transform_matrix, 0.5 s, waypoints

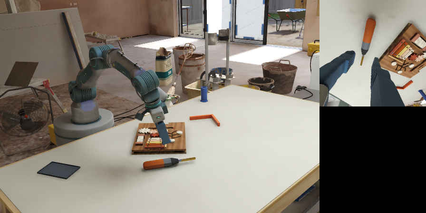R 730 -37 137, -2 30 -95, -86 49 17, 46. Base. Camera 1688 -878 713, -71 62 -34, 67 74 -5
matrix: -0.514 -0.857 -0.021 0.730 -0.821 0.486 0.299 -0.037 -0.246 0.171 -0.954 0.137; gripper: 0.046
base: 0.000 0.000 0.000

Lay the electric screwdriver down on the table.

matrix: -0.515 -0.857 -0.025 0.731 -0.821 0.485 0.300 -0.037 -0.245 0.175 -0.954 0.155
